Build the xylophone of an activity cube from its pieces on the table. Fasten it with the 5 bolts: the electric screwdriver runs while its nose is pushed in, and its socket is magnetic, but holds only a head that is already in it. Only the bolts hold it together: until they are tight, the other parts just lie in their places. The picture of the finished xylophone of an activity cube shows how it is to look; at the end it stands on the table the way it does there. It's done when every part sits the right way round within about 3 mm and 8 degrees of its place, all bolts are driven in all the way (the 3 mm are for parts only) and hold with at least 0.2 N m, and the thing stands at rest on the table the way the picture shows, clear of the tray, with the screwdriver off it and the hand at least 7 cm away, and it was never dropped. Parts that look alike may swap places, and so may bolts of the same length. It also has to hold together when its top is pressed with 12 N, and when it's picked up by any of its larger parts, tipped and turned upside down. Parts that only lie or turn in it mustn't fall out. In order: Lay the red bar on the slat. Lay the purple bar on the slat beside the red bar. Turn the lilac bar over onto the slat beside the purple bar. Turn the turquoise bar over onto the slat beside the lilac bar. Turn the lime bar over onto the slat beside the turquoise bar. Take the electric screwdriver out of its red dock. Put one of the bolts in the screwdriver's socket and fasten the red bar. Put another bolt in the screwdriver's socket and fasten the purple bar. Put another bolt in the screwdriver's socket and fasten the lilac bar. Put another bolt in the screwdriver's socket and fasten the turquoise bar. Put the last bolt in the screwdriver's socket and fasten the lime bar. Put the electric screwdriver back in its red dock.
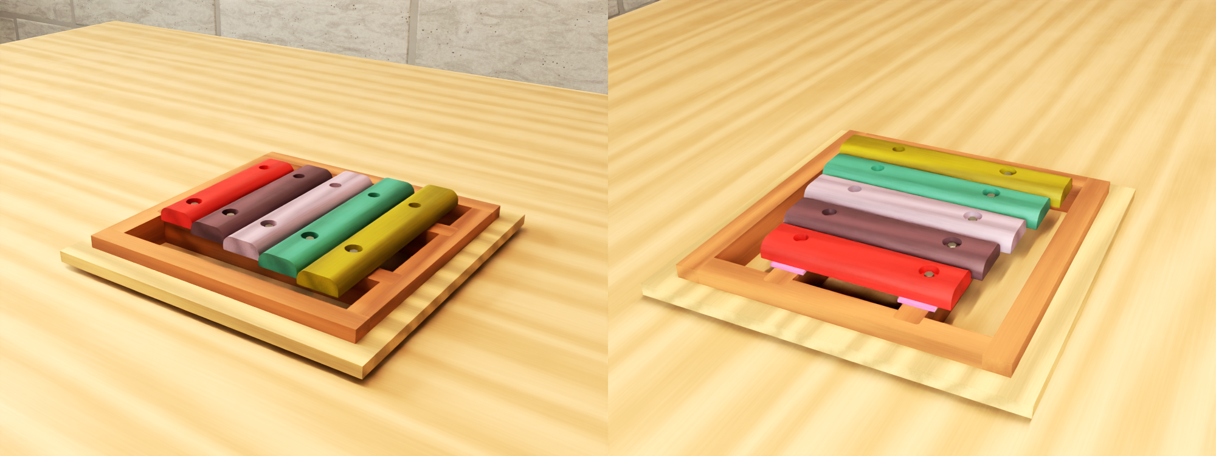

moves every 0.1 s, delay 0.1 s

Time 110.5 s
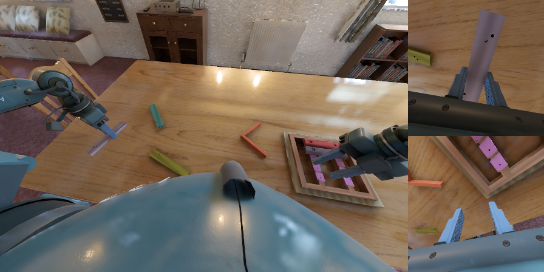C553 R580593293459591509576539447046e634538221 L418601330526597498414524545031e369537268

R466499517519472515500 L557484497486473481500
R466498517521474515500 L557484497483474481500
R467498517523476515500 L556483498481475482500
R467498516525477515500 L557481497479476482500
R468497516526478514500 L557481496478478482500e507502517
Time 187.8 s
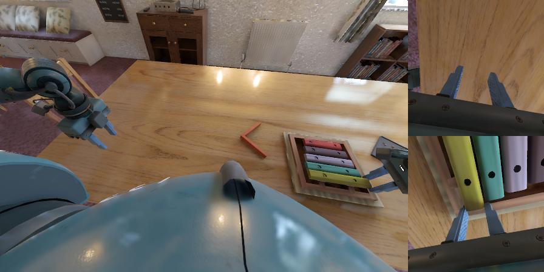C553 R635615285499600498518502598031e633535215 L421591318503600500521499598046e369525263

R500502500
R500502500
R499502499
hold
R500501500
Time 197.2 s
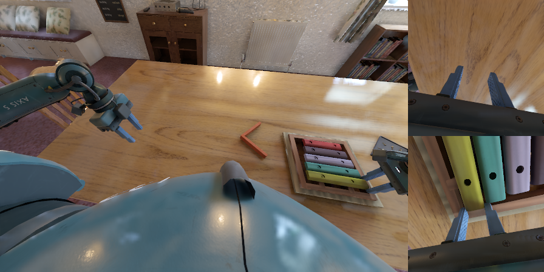C553 R635617285499600498519502598031e634536215 L446593327533594495522498597046e375553280

L553488511498509491500e528522539
L557485508499511492500e534517541
L558483504499512493500e538511542
L558480501500514495500e542505543
L559477497501515497500e546498543
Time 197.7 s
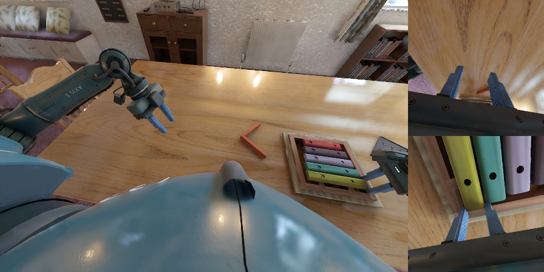C553 R635617285499600498519502598031e634536215 L476586331545588484541496591046e395561303

L557475493502515500500e549490540
L554475489503516502500e551483536
L551476486505516503500e551478531
L547477483506515505500e551474526
L542479481506514507500e550470521
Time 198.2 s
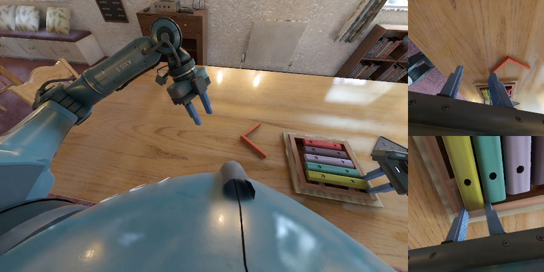C553 R635617285499600498518502598031e633536215 L506572325536590477566493575046e423551321

L538481480507513507500
L533484480508512508500e545468509
Re500498501 L527486481509510508500
L523489482509509508500e538469501
Re500503499 L520492483508508508500
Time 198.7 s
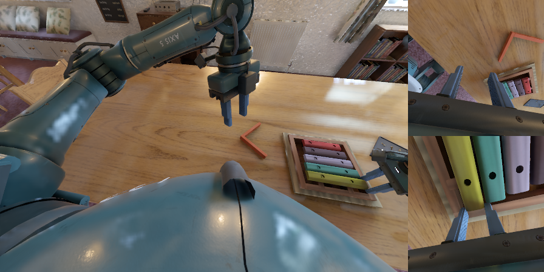C553 R635617285499600498519502598031e634535215 L525564314517597484582495557046e447535326

L516492486508507507500e529473496
L512496488507505506500
L510495491505503505500
L507498493504503504500e515487496
L504499496503502502500
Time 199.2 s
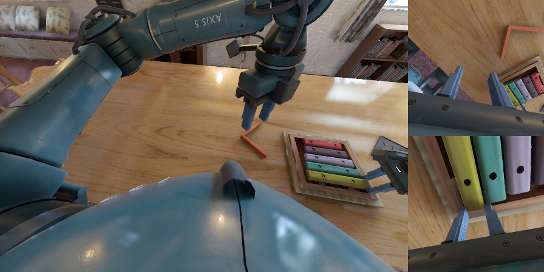C553 R635617285499600498518502598031e633535215 L532560307503600495588499548046e460524323

L502499498
hold
L500500500500500500500
hold
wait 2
L500500500500500500520
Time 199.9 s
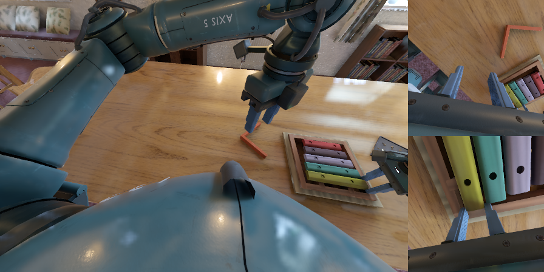C553 R635617285499600498518502598031e633536215 L533561306502600497588499547046e461524323

R500501500 Le500495499
R500501500500500500514
R500500500500500500509
R500500500
hold
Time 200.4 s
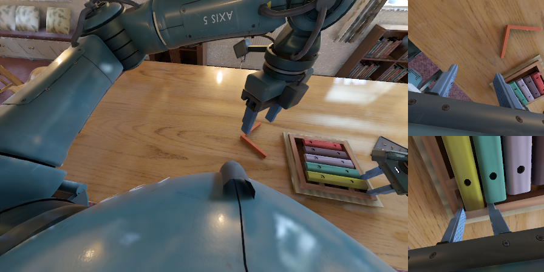C553 R635617285499600498518502598045e634536215 L533560306502600498588499547066e460522323

hold
hold
hold
hold
R500497500
R502490500
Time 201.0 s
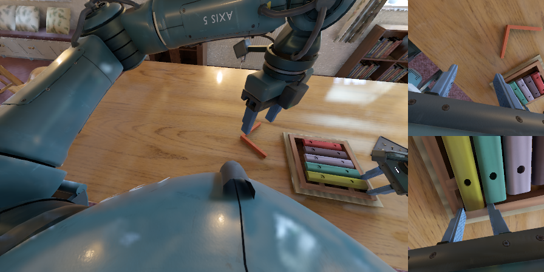C553 R635617285499600498518502598040e633536215 L533560306502600497588499547066e460522323

R503483500500500500506
R503479499
R502477500
R498477501
R492476502
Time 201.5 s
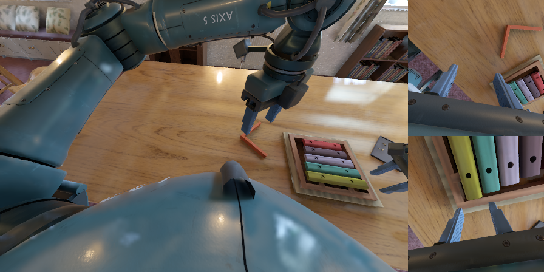C553 R636606285499600498518502598046e633534213 L533560306502600497588499547066e460522323

R482470504
R473465506
R467463508
R465462508
R464462508
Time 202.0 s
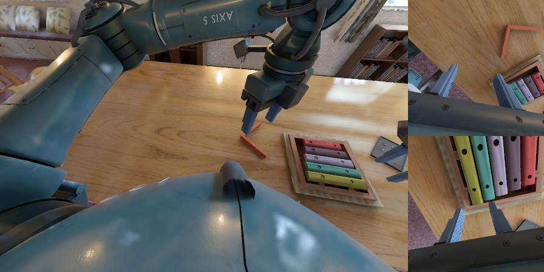C553 R621587288500600498519502598046e633534215 L533560306502600497588499547066e460522323

R463462508
R464463508
R466464508
R470468507
R475474505
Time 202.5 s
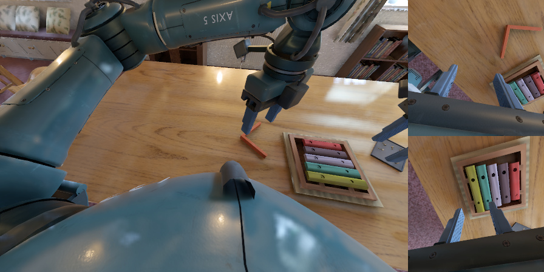C553 R603567292500600498518502598046e634538231 L533560306502600498588499547066e460522323

R483483503
R489489502
R495495501
hold
hold
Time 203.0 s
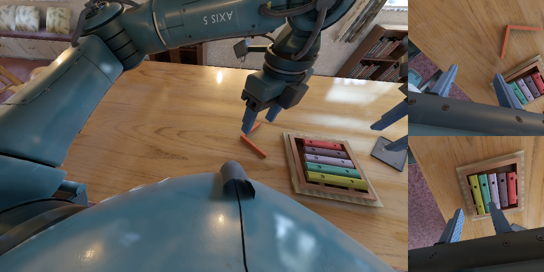C553 R597562293499600498518502598046e634538238 L533560306502600498588499547066e460522323

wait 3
B500498500
B499496500
B499493500
B499491500
B499490500
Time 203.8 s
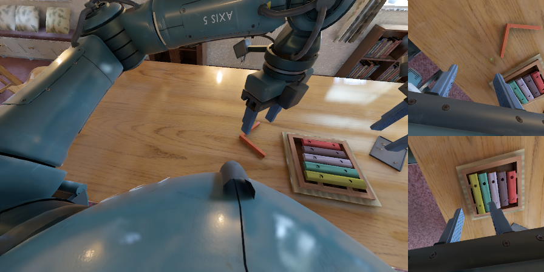C553 R597562293500600498518502598046e634538238 L533560306502600498588499547066e461522323

B499488500
B499486500
B498484500
B498482500
B497480500
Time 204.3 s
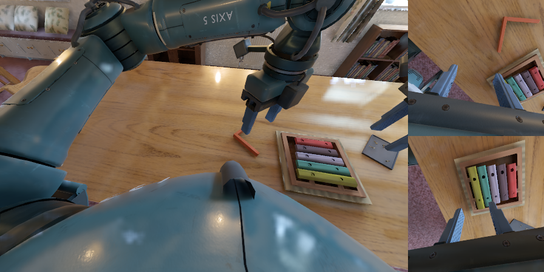C553 R597562293499600498518502598046e635538237 L533560306502600497588499547066e461522323

B497478500
B497476500
B498475500
B497474500
B497472500
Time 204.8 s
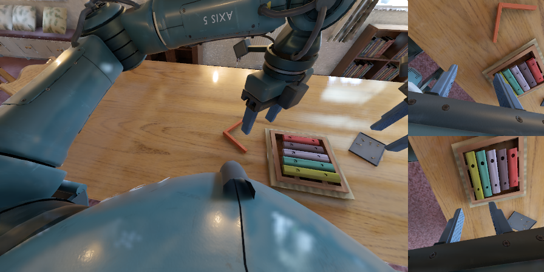C553 R597562293499600498518502598046e635538237 L533560306502600498588499547066e462522322

B496470500
B496469500
B496467500
B497466500
B496465500
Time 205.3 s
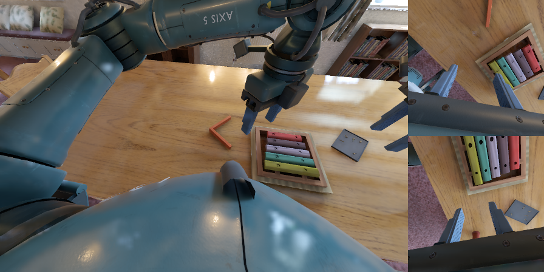C553 R597562293499600498518502598046e636538237 L533560306502600498588499547066e462522322

B496464500
B496464500
B496463500
B495462500
B495461500
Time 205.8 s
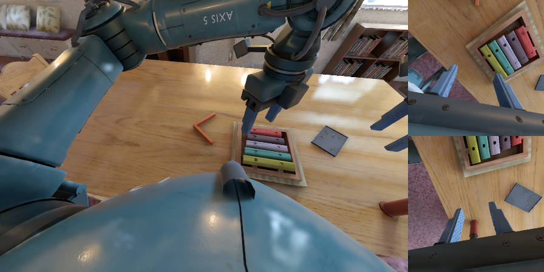C553 R597562293499600498518502598046e636538237 L533560306502600497588499547066e462522322

B495460500
B496460500
B496460500
B495460500
B495460500
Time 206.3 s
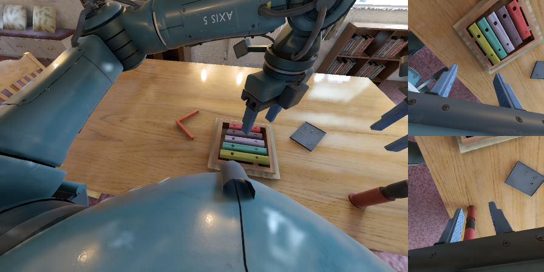C553 R597562293499600498518502598046e636538237 L533560306502600497588499547066e462522322

B495460499
B496459499
B496459500
B495460500
B495460500
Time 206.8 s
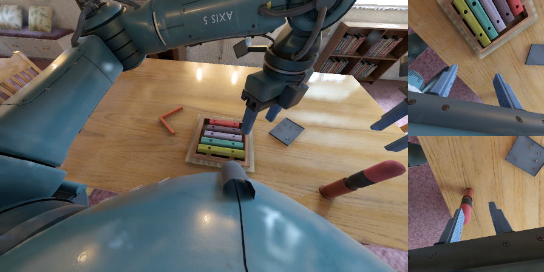C553 R597562293499600498518502598046e636538237 L533560306502600497588499547066e462522322

B496461500
B496461500
B495462500
B495463500
B496464500
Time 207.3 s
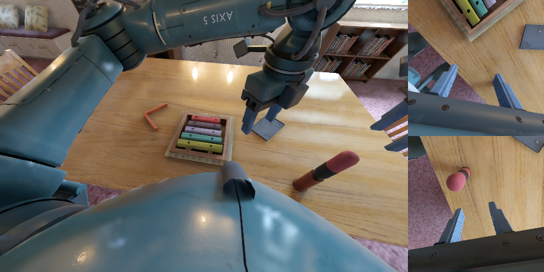C553 R597562293499600498518502598046e636538237 L533560306502600498588499547066e462522322

B496465500
B496466500
B496467500
B497468500
B497469500
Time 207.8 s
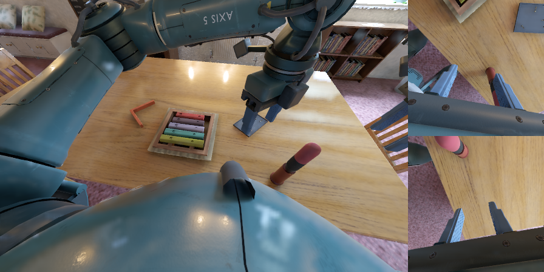C553 R597562293499600498518502598046e635538237 L533560306502600498588499547066e462522322

B497471500
B497473500
B497474500
B497475500
B497477500
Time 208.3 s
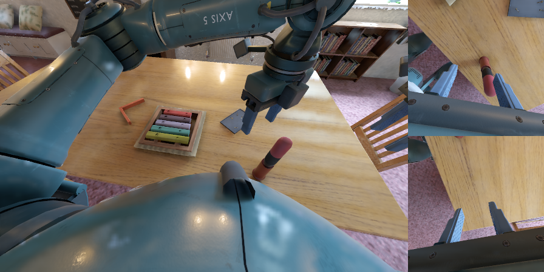C553 R597562293499600498518502598046e635538237 L533560306502600497588499547066e462522322

B497479500
B498481500
B498483500
B498485500
B499487500
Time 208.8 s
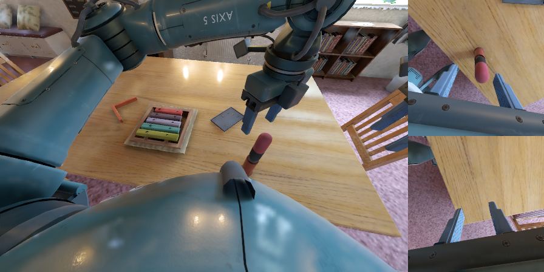C553 R597562293499600498518502598046e634538237 L533560306502600497588499547066e461522323

B499489500
B499491500
B499493500
B499495500
B500497500
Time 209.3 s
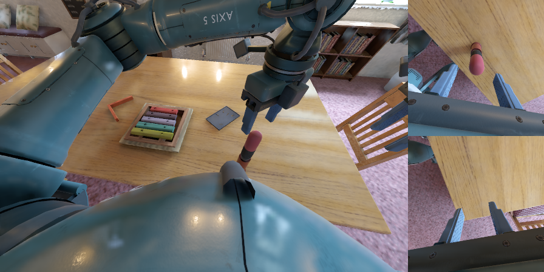C553 R597562293499600498518502598046e634538238 L533560306502600498588499547066e460522323

hold
hold
hold
hold
hold
hold
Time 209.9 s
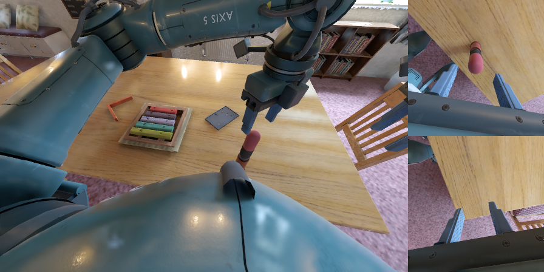C553 R597562293499600498518502598046e634538238 L533560306502600497588499547066e460522323

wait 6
L500503500
L501509499e498494499
L501516498
L501522498e499504501
L501527499
L500529500
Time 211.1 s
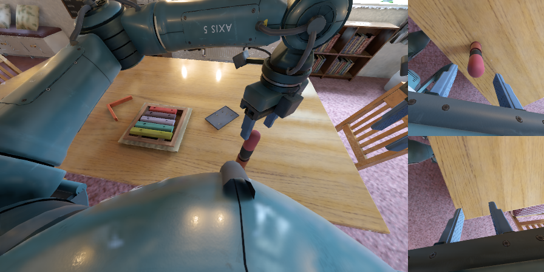C553 R597562293499600498518502598046e634538238 L534568306502600498588499547066e460523323

L500528500
L500526500
L500523500
L500518500
L500511500
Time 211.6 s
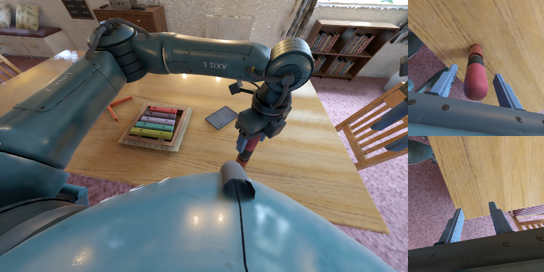C553 R597562293499600498518502598046e634538238 L534582306502600497588499547066e459530324

L500505500
hold
hold
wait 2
L500500500500500500460
L500500500500500500460
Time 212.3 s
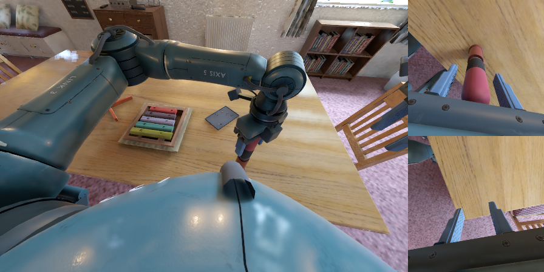C553 R597562293499600498518502598046e634538238 L534584306502600497588499547066e459531324

L500500500500500500460
L500500500500500500460
L500500500500500500460
L500500500500500500464
hold
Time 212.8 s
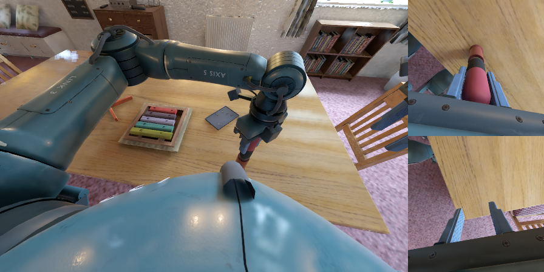C553 R597562293499600498518502598046e634538238 L534584306502600497588500547035e459531324

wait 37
R498502503500500500464 L501496500
R493505507e499498507 L500489500
R486511514 L500477500
R478516523e495499525 L500466500
R472521530e492500533 L500459500
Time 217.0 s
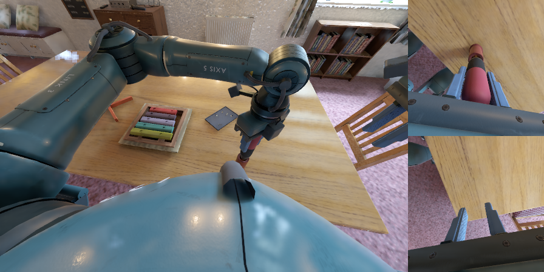C553 R593566298499600498518502598024e632539245 L534579306502600497588499547035e460527324

R469523533e489499536 L500456500
R468525534 L499459501e500483495
R468526535e483507539 L498465502500501499500
R468526535 L490477508499504497500
R467523536 L480487518499508492500
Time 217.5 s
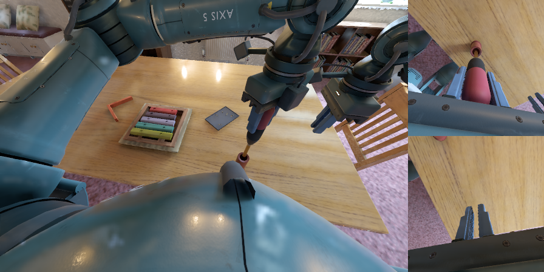C553 R576579316500600497518503598010e624541266 L533558306503600497589499546035e457518322

R465525535 L470499527499512489500
R466526535 L465503532500515488500
R466526535 L464504533500516487500
R467525535 L464504533501515486500
R469524533 L463504533502515486500
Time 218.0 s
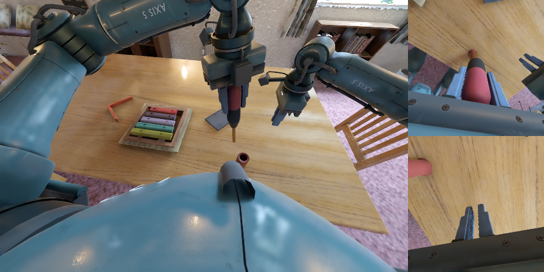C553 R558593335500600497518503598010e608547285 L516558322524597493595478523035e428530324

R473521530 L462503533502515486500
R479515523501500501500 L463503532503515486500
R486511515 L464503533504514486500
R492507509 L466503531505513487500
L470502527505511488500
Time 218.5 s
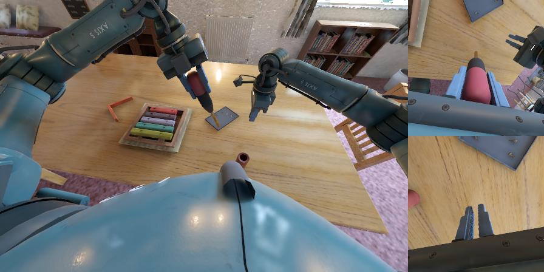C553 R547602348499600497519503598010e596550293 L496560339546588489588453496035e404542314

L477501520504509491500
L484501514503506494500
L492500507501503496500
L497500502
hold
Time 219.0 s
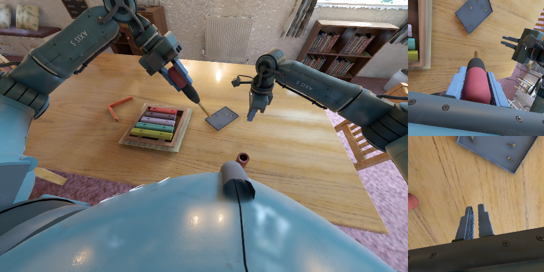C553 R547602348499600498519502598010e596550293 L486561347556582487580442483035e399545310

hold
hold
hold
B503504500
B509512500
B516520500
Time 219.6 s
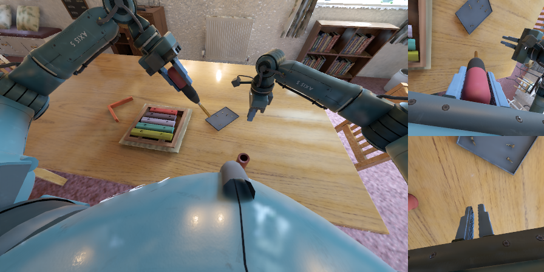C553 R546602348499600498519502598010e595550293 L486561347556582487580443483035e399545311

L498500502500500499500 B521526500
B524530500
B525531499
B524531499
L500499500 B521527500
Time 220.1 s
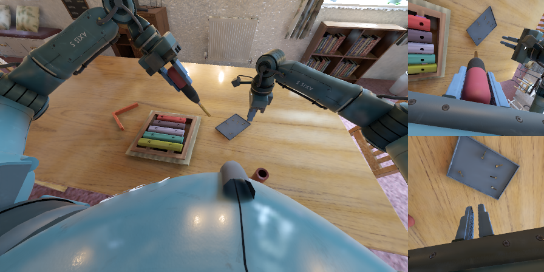C553 R547602348499600498518503598010e596550292 L486561348556582487580442483035e399545310

B517522500
B512515500
B506507500
hold
hold
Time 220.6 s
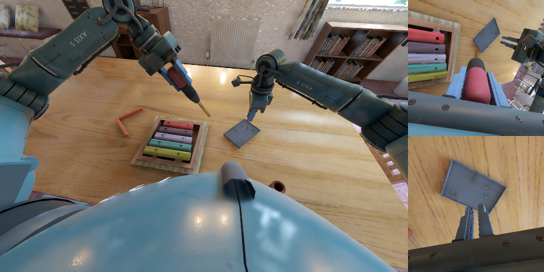C553 R547602348499600498519503598010e596550293 L486561347556582487580442483035e399545310

hold
R499500500
hold
hold
hold
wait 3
